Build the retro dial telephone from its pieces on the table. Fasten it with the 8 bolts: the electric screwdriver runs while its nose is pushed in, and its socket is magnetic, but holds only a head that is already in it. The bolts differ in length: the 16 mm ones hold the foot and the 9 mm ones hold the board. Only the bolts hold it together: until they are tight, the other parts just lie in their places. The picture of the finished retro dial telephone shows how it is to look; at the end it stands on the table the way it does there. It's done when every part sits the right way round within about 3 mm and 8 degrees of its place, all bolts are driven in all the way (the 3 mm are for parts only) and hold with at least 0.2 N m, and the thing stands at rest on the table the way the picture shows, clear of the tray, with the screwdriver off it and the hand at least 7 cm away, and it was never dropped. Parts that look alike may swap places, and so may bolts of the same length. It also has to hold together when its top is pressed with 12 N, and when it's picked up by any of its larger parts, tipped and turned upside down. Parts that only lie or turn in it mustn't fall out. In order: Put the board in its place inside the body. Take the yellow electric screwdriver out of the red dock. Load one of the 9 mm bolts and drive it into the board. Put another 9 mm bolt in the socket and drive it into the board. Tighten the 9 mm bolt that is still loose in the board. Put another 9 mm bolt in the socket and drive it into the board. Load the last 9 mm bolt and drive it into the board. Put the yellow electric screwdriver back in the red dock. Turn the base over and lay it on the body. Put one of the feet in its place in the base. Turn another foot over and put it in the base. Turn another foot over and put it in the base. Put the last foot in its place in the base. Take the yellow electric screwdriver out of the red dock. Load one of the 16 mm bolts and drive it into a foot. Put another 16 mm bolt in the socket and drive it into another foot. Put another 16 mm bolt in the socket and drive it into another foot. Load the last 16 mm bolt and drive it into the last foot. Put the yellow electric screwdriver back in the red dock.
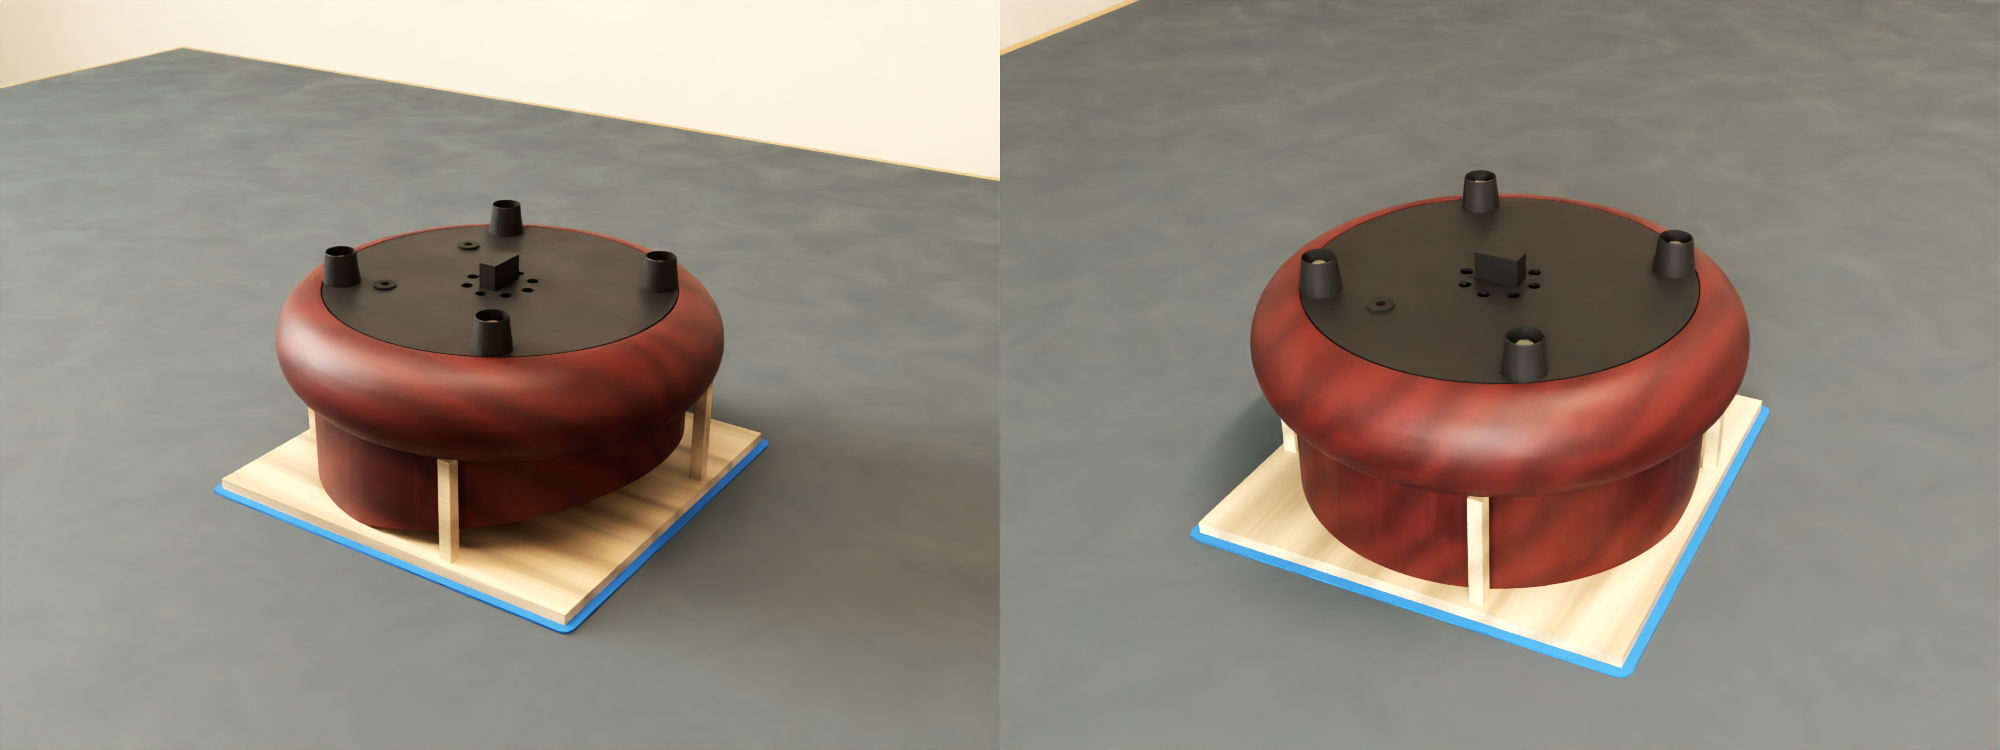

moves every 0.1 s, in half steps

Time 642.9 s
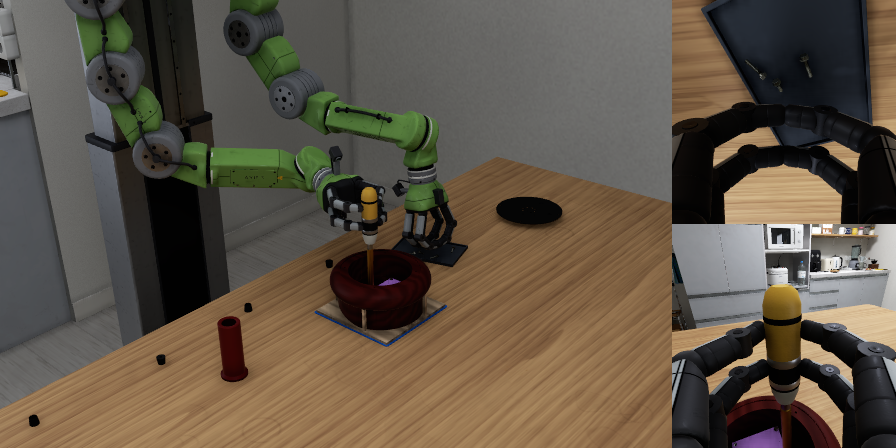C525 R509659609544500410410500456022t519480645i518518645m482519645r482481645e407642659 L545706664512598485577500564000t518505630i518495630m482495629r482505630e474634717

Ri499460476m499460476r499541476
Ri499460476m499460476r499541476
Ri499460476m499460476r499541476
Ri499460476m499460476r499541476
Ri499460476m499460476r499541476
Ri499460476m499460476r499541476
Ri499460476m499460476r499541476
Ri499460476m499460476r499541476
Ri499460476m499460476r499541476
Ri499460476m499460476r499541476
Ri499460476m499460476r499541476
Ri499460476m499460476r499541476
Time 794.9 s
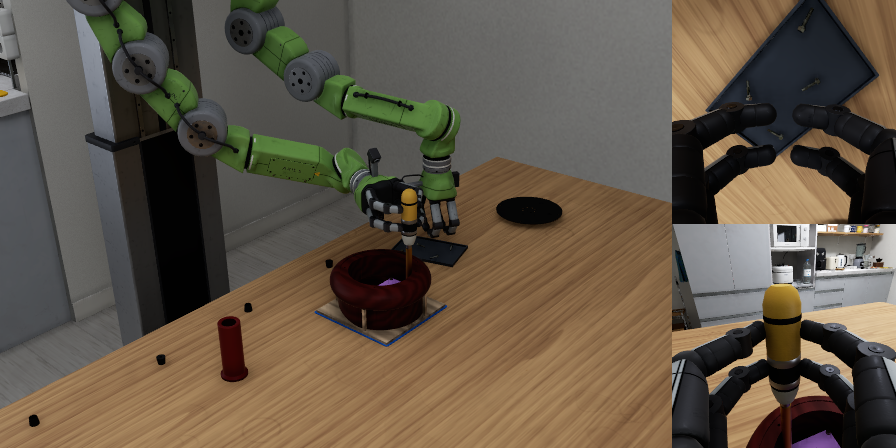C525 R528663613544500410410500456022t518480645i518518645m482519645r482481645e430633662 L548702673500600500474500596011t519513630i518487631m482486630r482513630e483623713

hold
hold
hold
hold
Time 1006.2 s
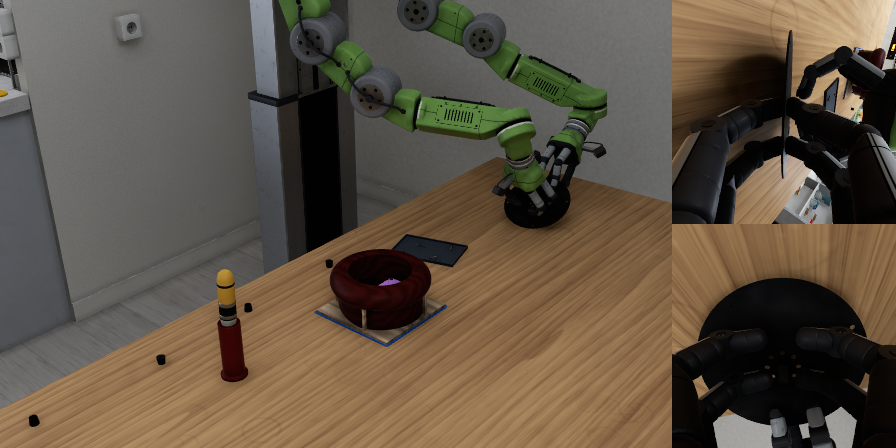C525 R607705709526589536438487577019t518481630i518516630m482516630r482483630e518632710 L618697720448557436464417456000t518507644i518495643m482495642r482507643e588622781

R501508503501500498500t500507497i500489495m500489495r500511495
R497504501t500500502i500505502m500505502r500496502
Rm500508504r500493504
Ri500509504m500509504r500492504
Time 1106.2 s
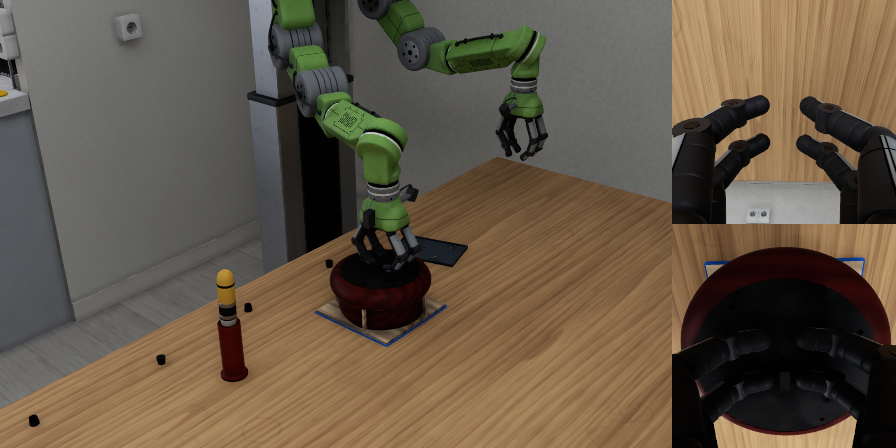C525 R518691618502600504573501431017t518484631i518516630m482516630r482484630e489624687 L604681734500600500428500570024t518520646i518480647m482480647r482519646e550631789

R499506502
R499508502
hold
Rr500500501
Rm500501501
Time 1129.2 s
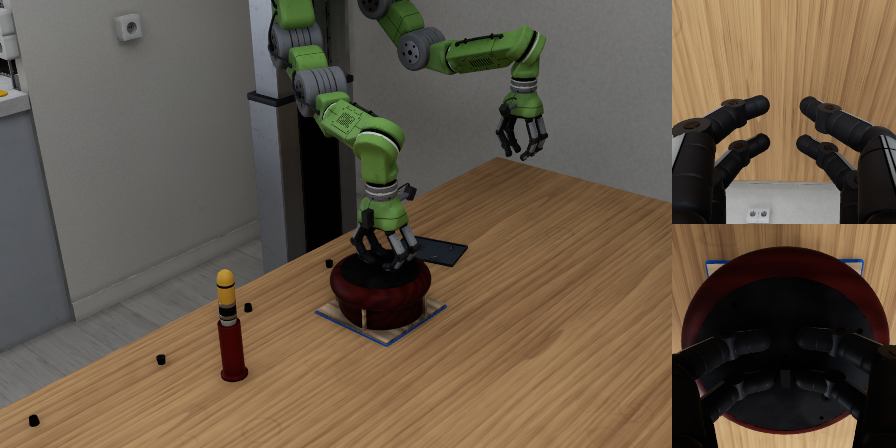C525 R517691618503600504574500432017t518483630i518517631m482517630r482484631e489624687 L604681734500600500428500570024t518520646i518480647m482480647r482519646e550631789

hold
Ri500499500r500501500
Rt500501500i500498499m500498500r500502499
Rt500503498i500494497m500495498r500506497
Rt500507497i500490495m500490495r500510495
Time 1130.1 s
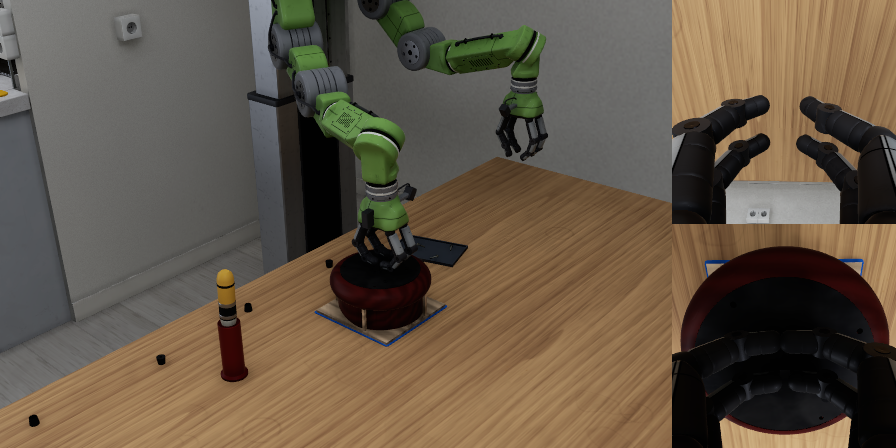C525 R518690617503600504574500432001t518490628i518507627m482511629r482490628e489624687 L604681734500600500428500570024t518520646i518480647m482480647r482519646e550631789

Rt500496504i500505505m500503503r500496504
Rt500500501i500501502m500500501r500500501
Rt500505498i500495498m500494498r500505497
Rt500508496i500490494m500489494r500511494
Rt500511493i500485490m500484490r500515490
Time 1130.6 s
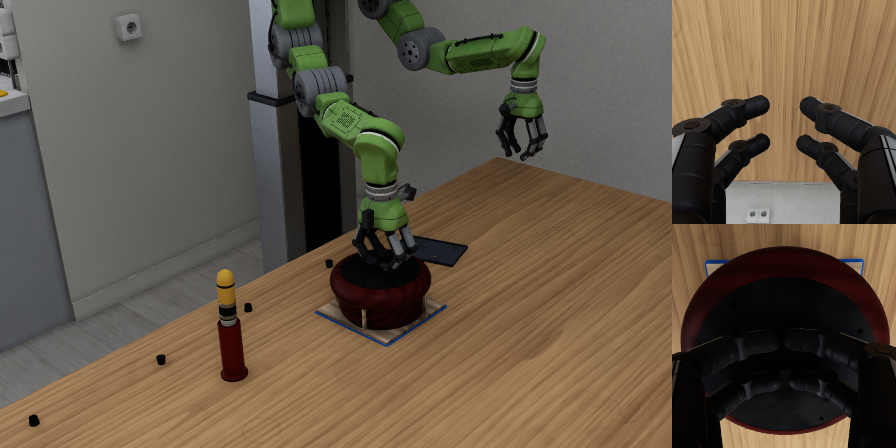C525 R518691618503600504574500432000t518492629i518506628m482510630r482490629e489625687 L604681734500600500428500570024t518520646i518480647m482480647r482519646e550631789

Ri500487491m500484489r500515490
Rm500484490
Ri500488493
hold
hold
Rt501507496
hold
Ri500488492
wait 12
R501496503499502502500
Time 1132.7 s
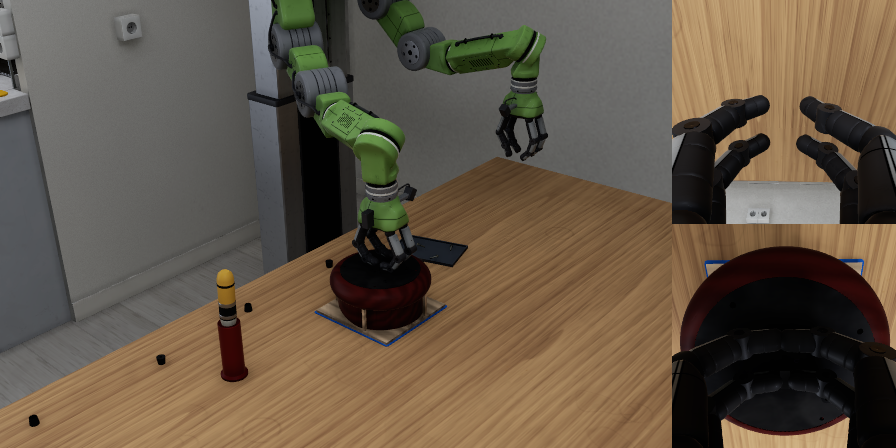C525 R518691618503600504574500432000t519493628i518504628m482510630r482491629e489625687 L604681734500600500428500570024t518520646i518480647m482480647r482519646e550631789

R501496503499504502500
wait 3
Rr500515491
R499498502t500505497i500492494m500487492r500512493
Rt500499500i500500499m500495497r500504498
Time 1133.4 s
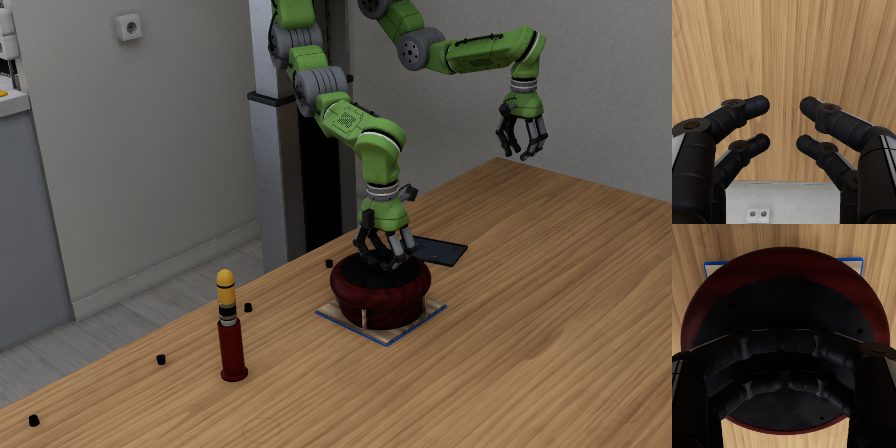C525 R518691618503600504573501431000t519493628i518504628m482510630r482491629e489624688 L604681734500600500428500570024t518520646i518480647m482480647r482519646e550631789

Rt500495502i500508502m500502500r500497501
Rt500494503i500509503m500503501r500496502
Rm500503501r500496502
Rm500503501r500497501
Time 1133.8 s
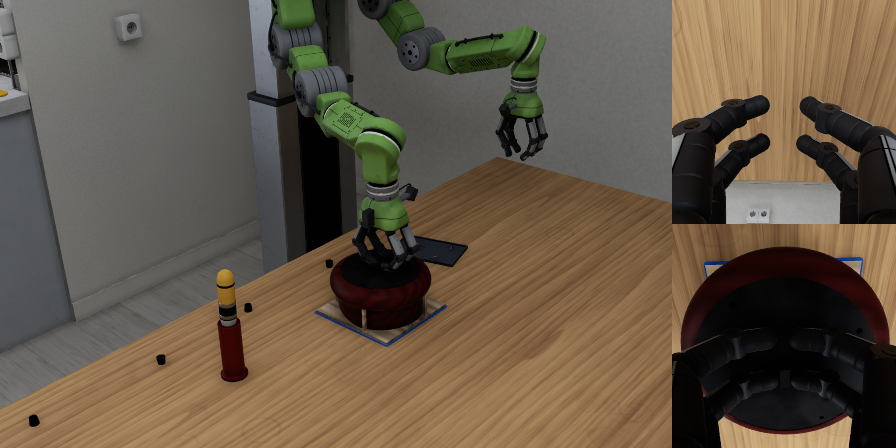C525 R518691617502600504573501431009t519487631i518512630m482513630r482487631e489624687 L604681734500600500428500570024t518520646i518480647m482480647r482519646e550631789

Rt499496500i500505500m500504500r500496500
Ri500504500
Rt500497500
hold
hold
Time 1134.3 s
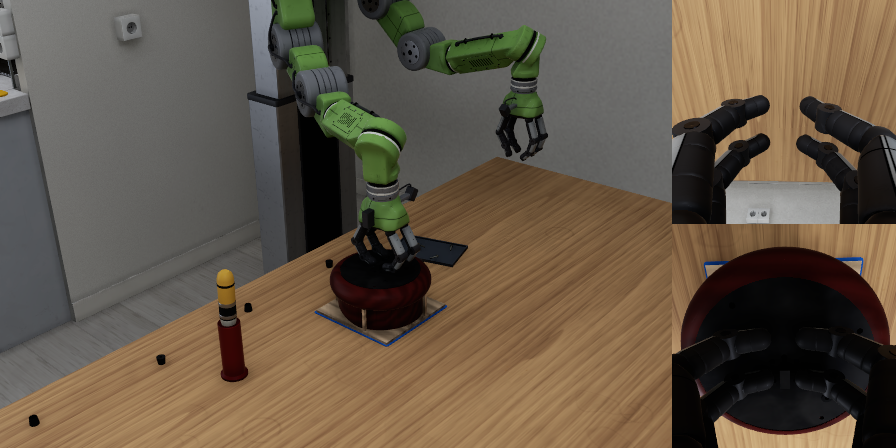C525 R518691618502600504572501431017t519484631i518516630m482516630r482484631e489624687 L604681734500600500428500570024t518520646i518480647m482480647r482519646e550631789

hold
R499496502
R499494502
R499492502
R499488502
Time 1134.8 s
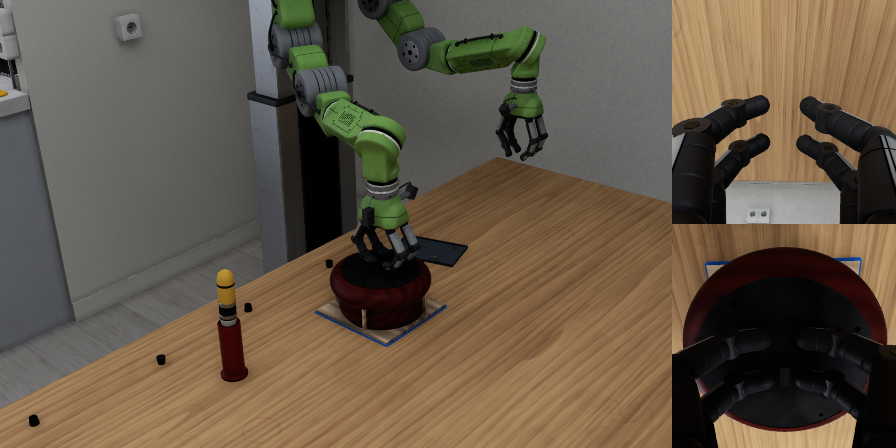C525 R518689617503600503572501431017t519484631i518517630m482516630r482484631e489624688 L604681734500600500428500570024t518520646i518480647m482480647r482519646e550631789

R498488504
R498490504
R501492503
hold
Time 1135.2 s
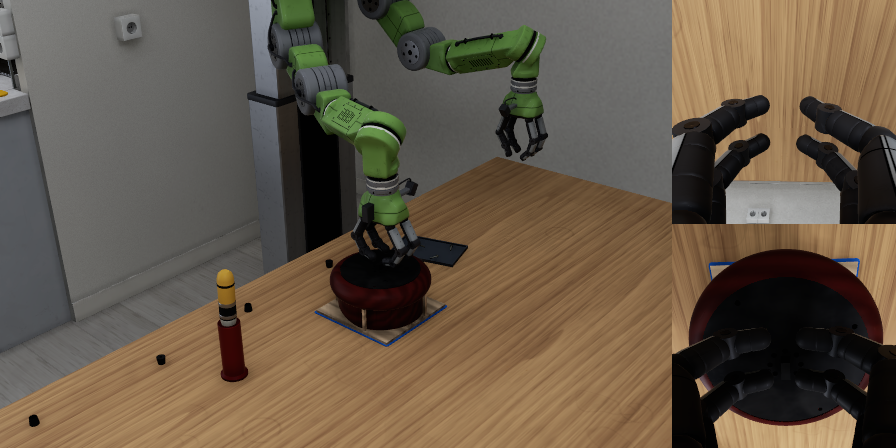C525 R518688618502600503573501431017t519484631i518517630m482516630r482484631e489624688 L604681734500600500428500570024t518520646i518480647m482480647r482519646e550631789

hold
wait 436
R499496502t500496500i500504500m500505500r500496500
R499490502t500495500r500495500
R499482502t500496500i500504500m500504500r500496500
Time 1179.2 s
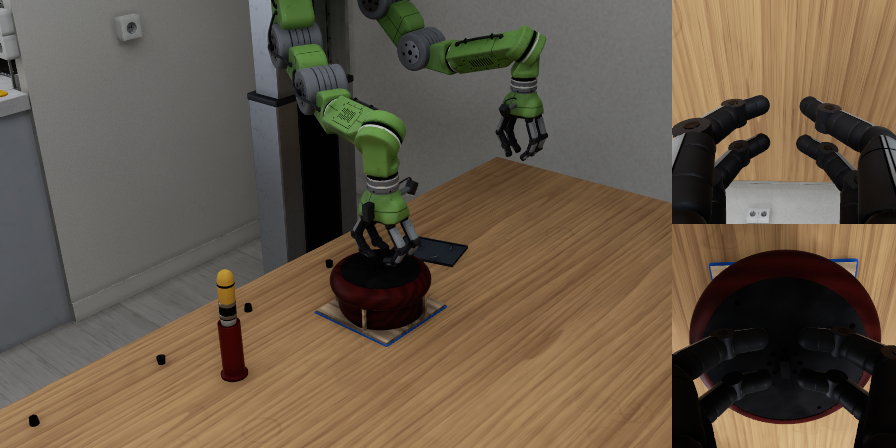C525 R518687618503600503572501431022t519481631i518519630m482519630r482481631e489623688 L604681734500600500428500570024t518520646i518480647m482480647r482519646e550631789

R499468502t500497500i500503500m500503500r500497500
R501454503t500499500
R501440503m500501500
R499430502
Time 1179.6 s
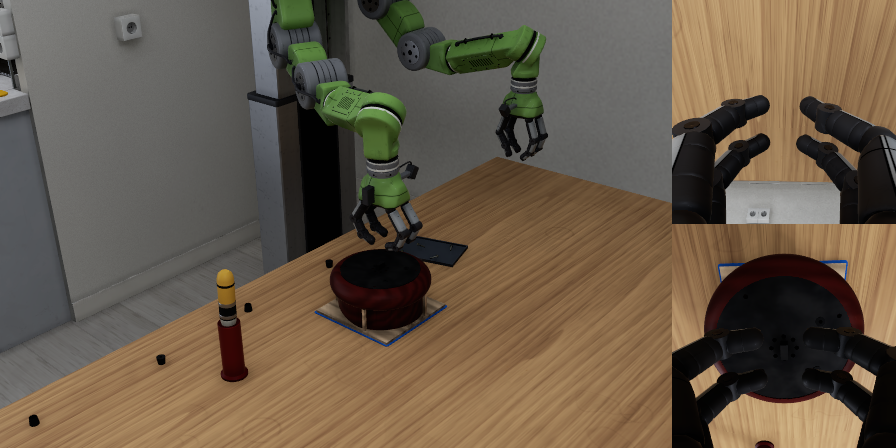C525 R518677618503600503572500431027t519478631i518522630m482522630r482478631e489619688 L604681734500600500428500570024t518520646i518480647m482480647r482519646e550631789

R498422504
R500422504
R500428504
R499442502
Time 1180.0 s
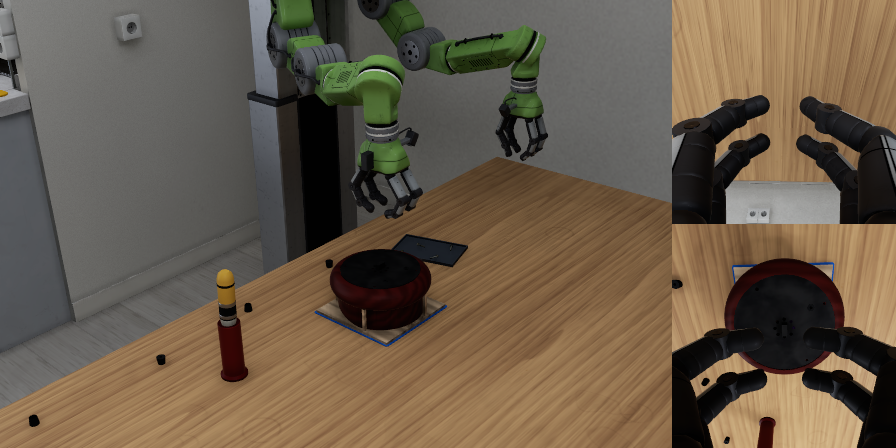C525 R518663618503600503572500431028t519478631i518522630m482522631r482478631e489611687 L604681734500600500428500570024t518520646i518480647m482480647r482519646e551631789

R497460501
R497476501
hold
R499496502
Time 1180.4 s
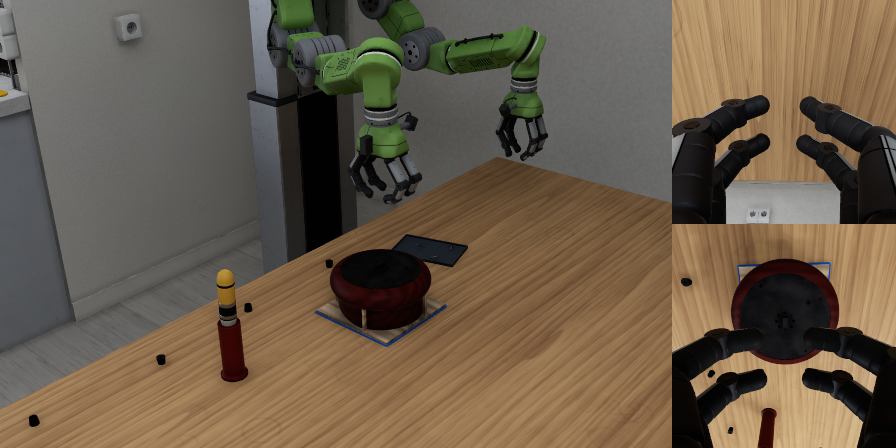C525 R518655618502600503572500431028t519478631i518522630m482522631r482478631e489608687 L604681734500600500428500570024t518520646i518480647m482480647r482519646e551631789

hold
hold
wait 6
B500494500
B499485500
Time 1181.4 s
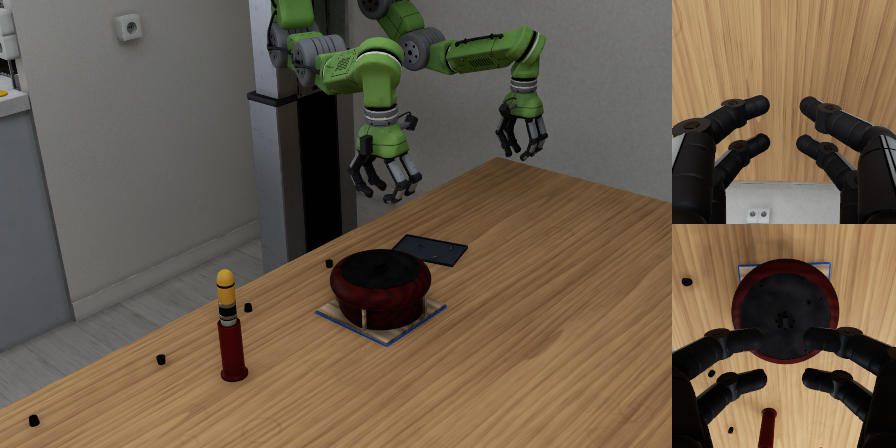C525 R518655618502600503572501431028t519478631i518522630m482522631r482478631e489608686 L604681734500600500428500570024t518520646i518480647m482480647r482519646e550631788

B498476501
B498468500
B498459500
B497453500
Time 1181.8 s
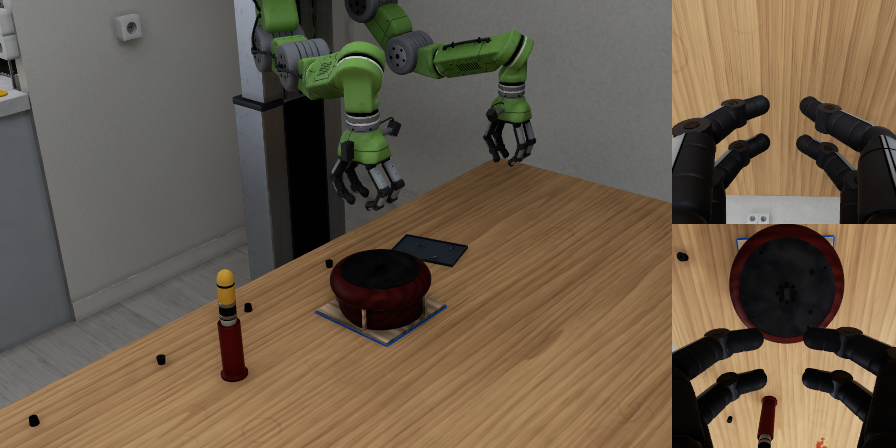C525 R507655608502600503572501431028t519478631i518522630m482522631r482478631e479608676 L594681725500600500428500570024t518520646i518480647m482480647r482519646e540631779

B496448501
B496444500
B496442500
B496441500
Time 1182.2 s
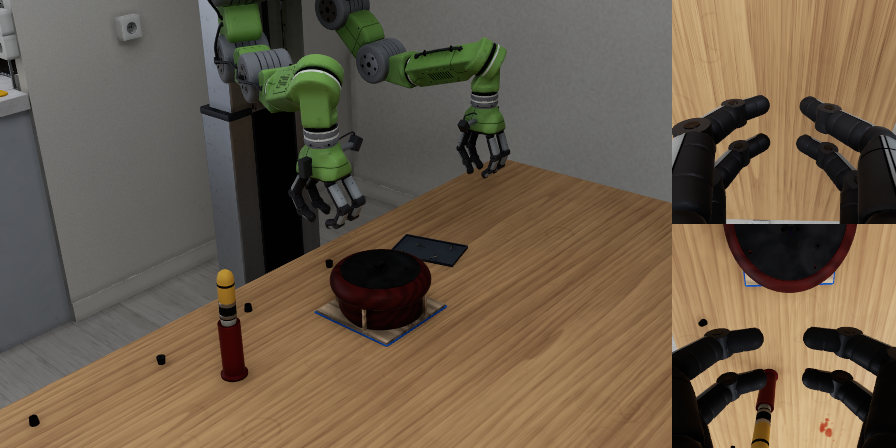C525 R489655592502600503573501431028t519478631i518522630m482522631r482478631e461608660 L576681709500600500428500570024t518520646i518480647m482480647r482519646e522631763

B496441501
B496443501
B496446500
B497451500
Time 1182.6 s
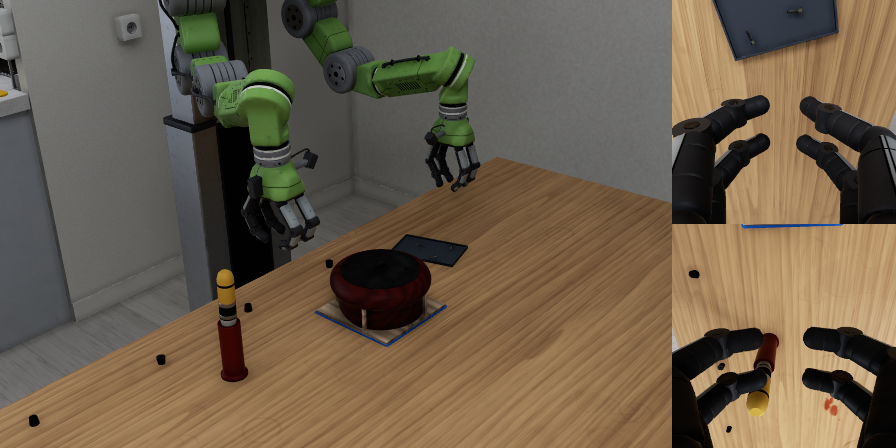C525 R470655574503600504573501431028t519478631i518522630m482522631r482478631e442608643 L557681691501600500428500570024t518520646i518480647m482480647r482519646e503631746

R502496505500500500500 B498457500
B498464500
B498472500
B498481500
